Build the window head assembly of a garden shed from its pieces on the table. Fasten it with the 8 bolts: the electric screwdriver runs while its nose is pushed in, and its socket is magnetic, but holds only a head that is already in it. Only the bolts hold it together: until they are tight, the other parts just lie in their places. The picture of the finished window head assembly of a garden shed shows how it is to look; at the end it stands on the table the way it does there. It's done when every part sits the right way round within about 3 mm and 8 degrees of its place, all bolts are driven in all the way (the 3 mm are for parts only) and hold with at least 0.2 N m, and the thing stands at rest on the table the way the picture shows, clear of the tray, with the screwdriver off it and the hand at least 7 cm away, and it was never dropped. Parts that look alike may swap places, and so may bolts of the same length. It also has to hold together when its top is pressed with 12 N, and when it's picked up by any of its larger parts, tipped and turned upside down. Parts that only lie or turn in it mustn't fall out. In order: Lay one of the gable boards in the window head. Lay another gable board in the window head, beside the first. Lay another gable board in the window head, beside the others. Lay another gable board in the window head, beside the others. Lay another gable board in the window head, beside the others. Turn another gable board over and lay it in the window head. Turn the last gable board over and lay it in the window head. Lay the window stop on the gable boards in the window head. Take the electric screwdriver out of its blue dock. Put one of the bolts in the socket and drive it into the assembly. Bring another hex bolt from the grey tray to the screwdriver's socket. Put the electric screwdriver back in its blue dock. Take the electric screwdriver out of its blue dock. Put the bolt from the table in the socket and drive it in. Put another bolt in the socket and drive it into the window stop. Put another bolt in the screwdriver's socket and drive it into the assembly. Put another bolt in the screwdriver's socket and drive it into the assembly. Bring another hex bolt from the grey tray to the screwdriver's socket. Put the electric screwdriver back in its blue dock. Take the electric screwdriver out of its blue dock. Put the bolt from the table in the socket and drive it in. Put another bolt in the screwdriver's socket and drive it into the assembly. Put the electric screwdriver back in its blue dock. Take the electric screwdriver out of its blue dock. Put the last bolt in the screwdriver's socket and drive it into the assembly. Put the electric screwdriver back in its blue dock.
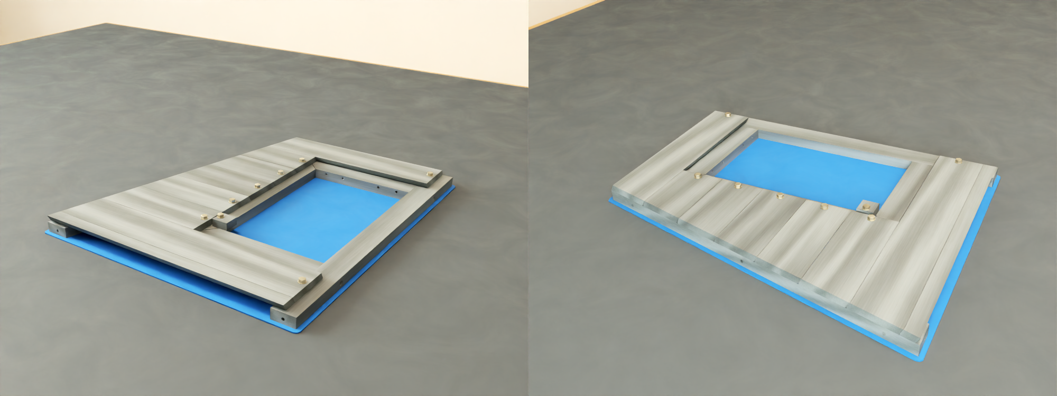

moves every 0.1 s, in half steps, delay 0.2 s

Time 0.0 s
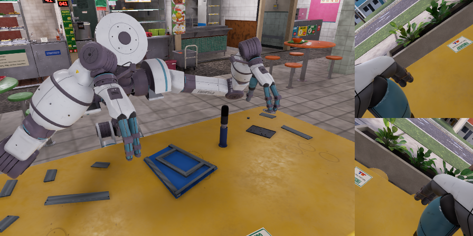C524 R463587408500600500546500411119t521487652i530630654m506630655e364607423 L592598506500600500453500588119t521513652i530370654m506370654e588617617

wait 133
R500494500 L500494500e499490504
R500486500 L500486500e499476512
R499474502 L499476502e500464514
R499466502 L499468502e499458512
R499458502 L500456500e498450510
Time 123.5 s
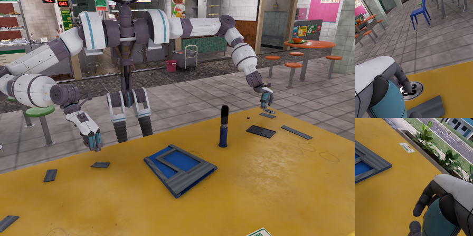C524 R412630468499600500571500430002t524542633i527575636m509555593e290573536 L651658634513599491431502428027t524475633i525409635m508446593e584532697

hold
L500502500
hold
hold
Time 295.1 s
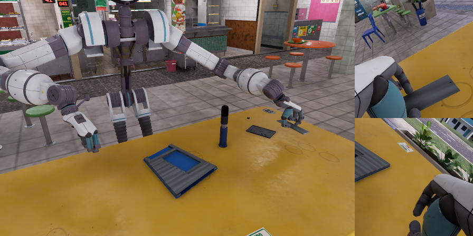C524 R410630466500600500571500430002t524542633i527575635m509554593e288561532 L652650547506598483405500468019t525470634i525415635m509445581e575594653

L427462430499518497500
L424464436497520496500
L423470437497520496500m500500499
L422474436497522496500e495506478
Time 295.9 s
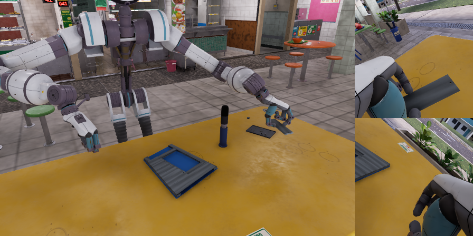C524 R410630466500600500571500430002t524542633i527575635m509554593e288561532 L621636520506598479400505495019t525469634i525415635m509444579e573598644

L410484451499528493500
L411486454499530493500
L410494457497530492500e494508490
L411496460497530492500
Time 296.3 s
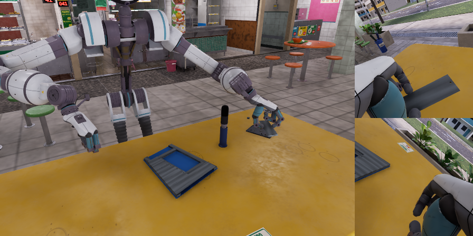C524 R410630466500600500571500430002t524542633i527575635m509554593e288561532 L602632509507597477402511515019t525469634i525415635m509444579e571600641

L411500464499532493500
L410500466499534493500
L412502472498532490500e495506496
L412502476498532490500
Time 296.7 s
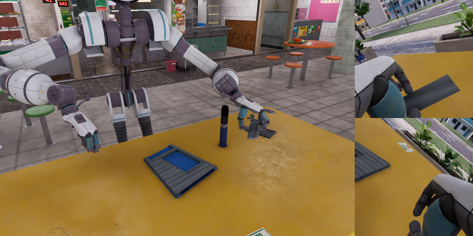C524 R410630466500600500571500430002t524542633i527575635m509554593e288561532 L580631500508596474410518541019t525469634i525415635m509444579e569602638

L415506480501534489500
L418510481501534489500
L420512487501534489500e500500500
L422510492501536487500
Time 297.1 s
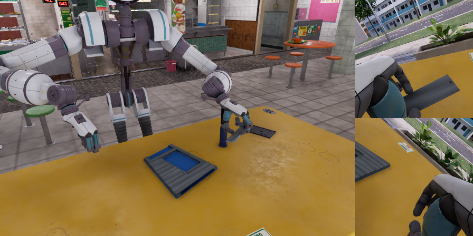C524 R410630466500600500571500430002t524542633i527575635m509554593e288561532 L561632495510596472425525561019t525469634i525415635m509444579e568603637

L426510494501536487500
L427512496503534488500
L430512498503534488500e505494498
L432512499503534488500
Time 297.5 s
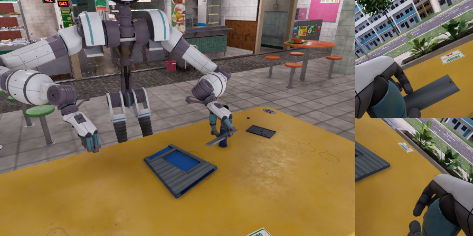C524 R410630466500600500571500430002t524542633i527575635m509554593e288561532 L547635493512595472444530577019t525469634i525415635m509444579e568603637

L436514501505534489500
L439516502506534487500
L440516505506536487500
L442516506506536487500e510484494
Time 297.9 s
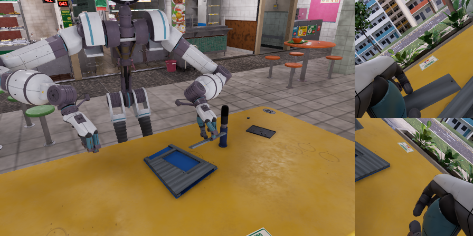C524 R410630466500600500571500430002t524542633i527575635m509554593e288561532 L532638493514595472468531589019t524469634i525415635m509444579e569602635

L446514508506534487500
L447514510508534488500
L448514511508534488500
L453512511508534488500
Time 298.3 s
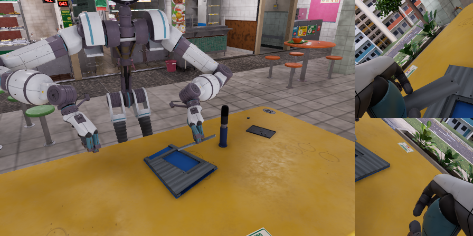C524 R410630466500600500571500430002t524542633i527575635m509554593e288561532 L519641495518594472496529596019t524469634i525415635m509444579e570599633

L456514514510534487500
L458514513510534487500e515472478
L458514513510532487500
L461514513510532487500
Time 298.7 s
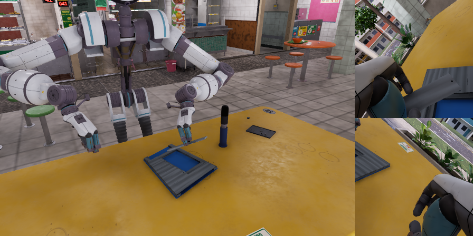C524 R410630466500600500571500430002t524542633i527575635m509554593e288561532 L509644497521594474523522595019t524469634i525415635m509444579e573595629

L463512513512534488500t501493497
L465512514513534491500
L466510515513534491500
L468510516514534489500
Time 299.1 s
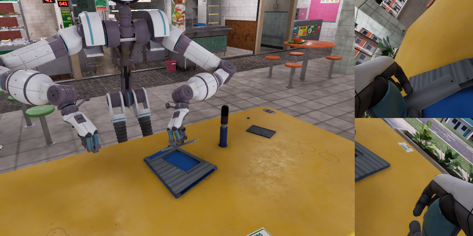C524 R410630466500600500571500430002t524542633i527575635m509554593e288561532 L501647500524594475548511587019t524469634i525415635m509444579e574590623

L470510517514534489500e507466461
L471512515513532491500
L472510513515532492500
L473510514516532490500
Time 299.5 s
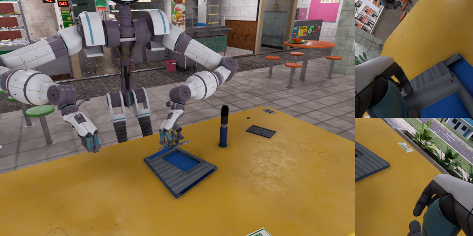C524 R410630466500600500571500430002t524542633i527575635m509554593e288561532 L494650504526594478569498572019t525469634i525415635m509444579e575584616

L475508515515534492500
L477510516517534492500
L481510513517532492500
L479510512517532492500
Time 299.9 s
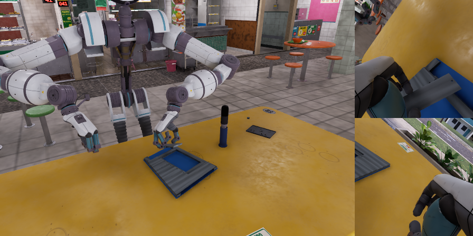C524 R410630466500600500571500430002t524542633i527575635m509554593e288561532 L488652508528594480584486552019t525469634i525415635m509444579e575579608

L481508513516534494500
L483506512516534494500
L483506512516534494500e487478458
L485506513516534494500t501492497
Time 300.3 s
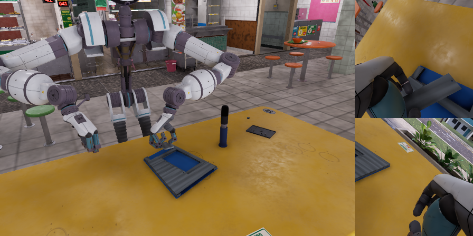C524 R410630466500600500571500430002t524542633i527575635m509554593e288561532 L484654511529594484593476527019t525469634i525415635m509444579e572575599

L488506512516534494500
L490508511518532495500
L489506510517532497500
L490504511517534497500
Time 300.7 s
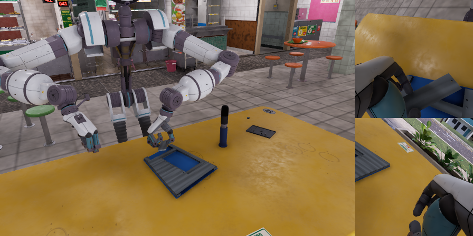C524 R410630466500600501571500430002t524542633i527575635m509554593e288561532 L481656514529595487596470499019t525469634i525415635m509444579e569572591

L490504511516534499500
L489506508516534499500
L491508509516534499500
L492506507514534498500
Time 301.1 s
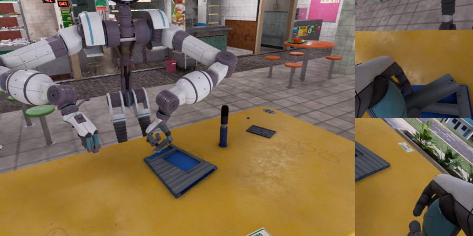C524 R410630466500600500571500430002t524542633i527575635m509554593e288561532 L478657516527596490591471471019t525469634i525415635m509444579e564572584

L494506508513534500500e474496466
L493508510515534501500
L495514511515534501500
L494520508513532502500
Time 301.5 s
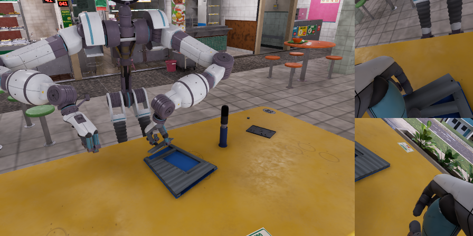C524 R410630466500600500571500430002t524542633i527575635m509554593e288561532 L477659519525597494580476445019t525469634i525415635m509444579e559572577

L496528505508520502500
L497532501
L499526502
L500514500
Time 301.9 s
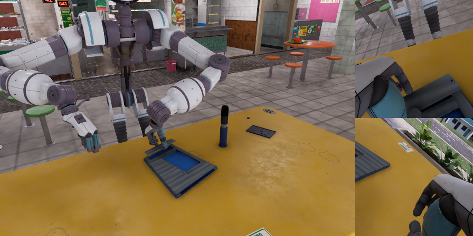C524 R410630466500600500571500430002t524542633i527575635m509554593e288561532 L476664520523597497568482429019t525469634i525415635m509444579e554575573

L500506500
hold
L500500500
hold
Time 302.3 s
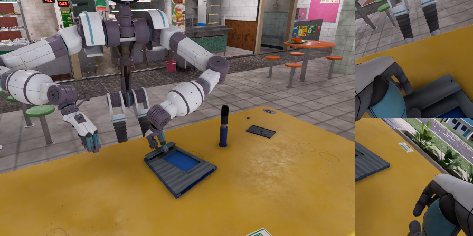C524 R410630466500600500571500430002t524542633i527575635m509554593e288561532 L475667520523597497568481430019t525469634i525415635m509444579e553577574

hold
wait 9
L498502499500502500500
L497506496
L494508495e492498489
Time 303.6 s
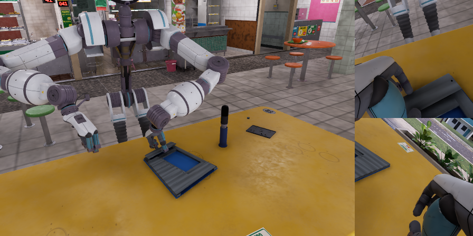C524 R410630466500600500571500430002t524542633i527575635m509554593e288561532 L475667520523597497568481429019t525469634i525415635m509444579e553577573

L494508495
L495508496499500497500
L498508499
hold
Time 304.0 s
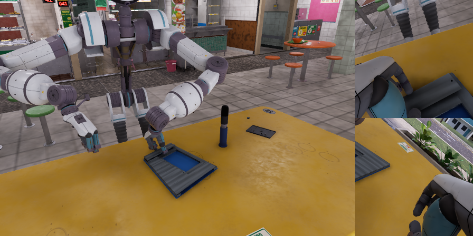C524 R410630466500600500571500430002t524542633i527575635m509554593e288561532 L474669519524597497568481429019t525469634i525415635m509444579e551577572

L500502500
L500502500
hold
Lt500492497
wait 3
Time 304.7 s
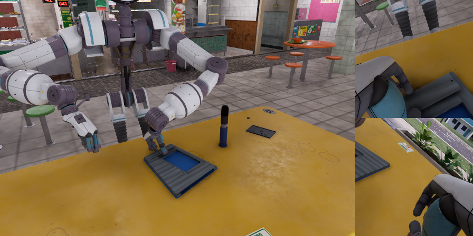C524 R410630466500600500571500430002t524542633i527575635m509554593e288561532 L474669519524597496568481429019t525469634i525415635m509444579e551577572

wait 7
Li501506498
Lt501493497i501505498
Lt500497499i500502499
Lt500501500i500500501
Li500499500
Lt500501500
Lt500501500i500499500
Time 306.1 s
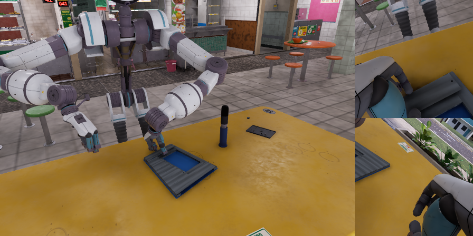C524 R410630466500600500571500430002t524542633i527575635m509554593e288561532 L474669519524597496568480429020t525470634i525414635m509444579e551577572

Lt500503500i500497500
Lt500505500i499494500m500501503
Lm500501507
Lm500500507
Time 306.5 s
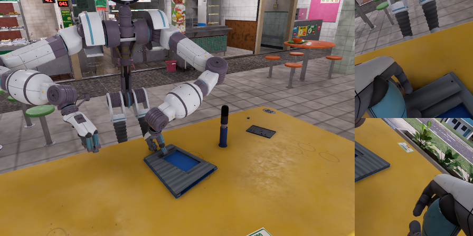C524 R410630466500600500571500430002t524542633i527575635m509554593e288561532 L474669519524597496568480429026t524474634i525410635m509445580e551577572

L500500500501500503500m500500508
L501496498506500507500t500500499m500500507
L504490497513498515500m500501506
L504488495517498521500
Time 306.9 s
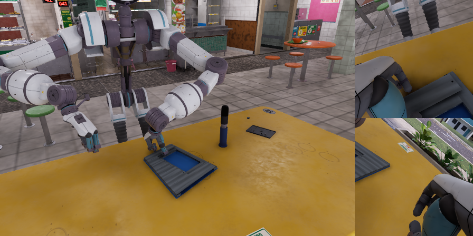C524 R410630466500600500571500430002t524542633i527575635m509554593e288561532 L474669519522598498568483429028t524476634i524408635m509445589e551577572

L506492496517498521500t500499500i500501500
L505496498511498514500t500495500i501504500
L506500501i501505500
Lt500499500i500501500
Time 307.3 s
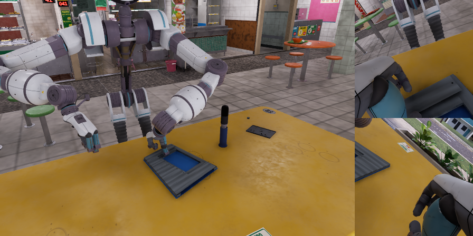C524 R410630466500600500571500430002t524542633i527575635m509554593e288561532 L475667519508599509570501429026t524474633i525409635m509446592e551580574

L502500501501500498500t500495499i500505499m500500498
Lt500490497i501510496m500501496
Lt501485496i502515495
Lt502482494i503516493m500500496
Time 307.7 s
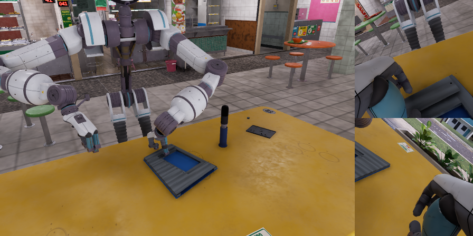C524 R410630466500600500571500430002t524542633i527575635m509554593e288561532 L475667519508599510570501429016t525468632i526416634m509446590e551580574

Lt501485496i502512496m500500496
Lt501490497i501508498m500500496
Lt500495499i500504501m500500496
Lt498513506i498492507m500499508
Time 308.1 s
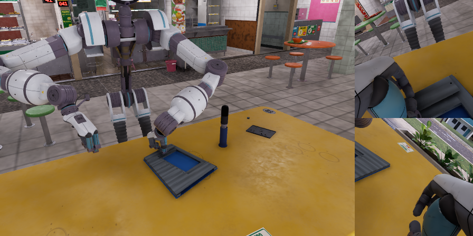C524 R410630466500600500571500430002t524542633i527575635m509554593e288561532 L475667519508599510570501429000t526449627i528432628m509447585e551580574

Lt498509506i498493507
Lm500500505
L500504500m500499502
L500508500
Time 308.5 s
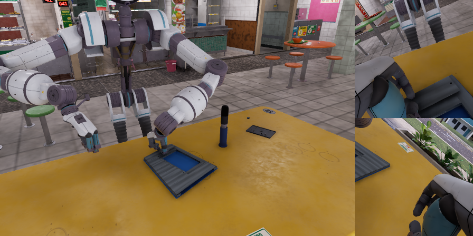C524 R410630466500600500571500430002t524542633i527575635m509554593e288561532 L475667519508599510570501429002t524458633i527425635m509446592e551580574

L500508500
hold
hold
hold
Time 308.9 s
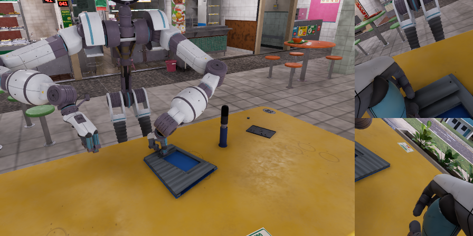C524 R410630466500600500571500430002t524542633i527575635m509554593e288561532 L475668519508599510570501429003t524458634i527425636m509445593e551581574

hold
L500502500
L502506501
L502510501
L502512501
L500512500
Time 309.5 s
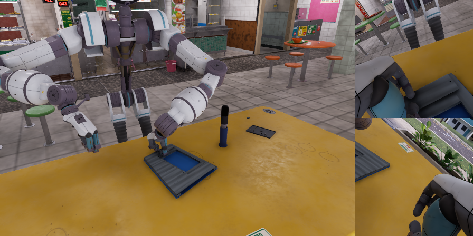C524 R410630466500600500571500430002t524542633i527575635m509554593e288561532 L475669519508599510570501429002t524458633i527425635m509445593e551581574

L502510501
L502508501
L499508502
L497506501
L502506501
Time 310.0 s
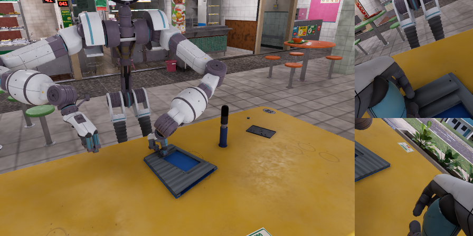C524 R410630466500600500571500430002t524542633i527575635m509554593e288561532 L475669519508599510571501429002t524458633i527426635m509445593e550582574

L507506499
L505506503
L501506507
L500506504
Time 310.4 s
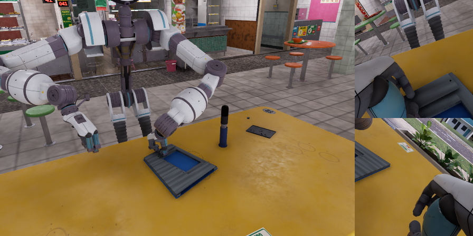C524 R410630466500600500571500430002t524542633i527575635m509554593e288561532 L476669519508599510570501429002t524458633i527425635m509445593e551582574

L500506500
hold
hold
hold
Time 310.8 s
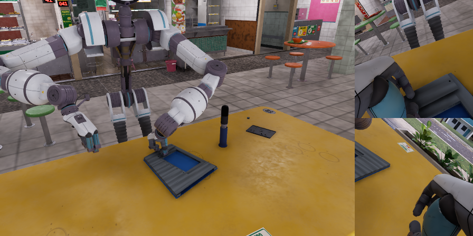C524 R410630466500600500571500430002t524542633i527575635m509554593e288561532 L475669519508599509571501429002t524458633i527426635m509445593e551582574

hold
Le472602551
hold
L505504504
L503494499
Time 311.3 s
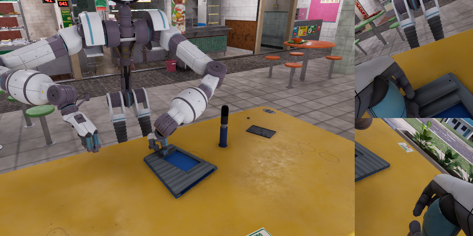C524 R410631466500600501571500430002t524542633i527575635m509554593e288561532 L475669519508599510570502429002t524458633i527426635m509445593e548593580

L500480496502500501500
L499464493
L501454489
L500450487
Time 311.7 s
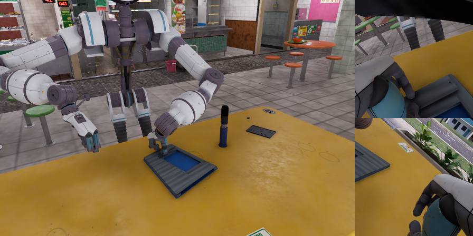C524 R410630466500600500571500430002t524542633i527575635m509554593e288561532 L475666519508599510571502429002t524458633i527425635m509445593e548593580

L500460487
L498474490
hold
L499498497
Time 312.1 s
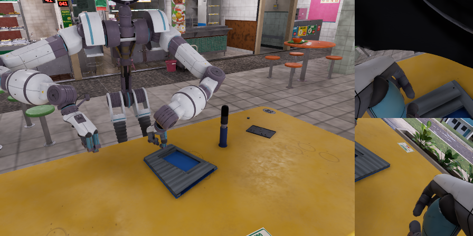C524 R410630466500600500571500430002t524542633i527575635m509554593e288561532 L475657516508599510571502429002t524458633i527425635m509445593e548590578

L500500500
hold
hold
hold
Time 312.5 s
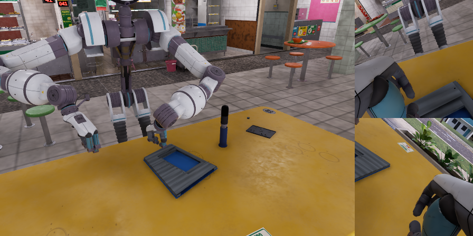C524 R410630466500600500571500430002t524542633i527575635m509554593e288561532 L475656516508599510571502429002t524458633i527425636m509445593e548590577

hold
Le505486494
Le512462484
Le517444477
Le516438475
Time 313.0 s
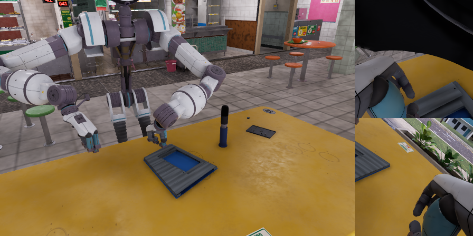C524 R410630466500600500571500430002t524542633i527575635m509554593e288561532 L475656516508599510570502429002t524458633i527425636m509445593e550586576

Le513438473
Le510436474
Le506436474
Le502438472
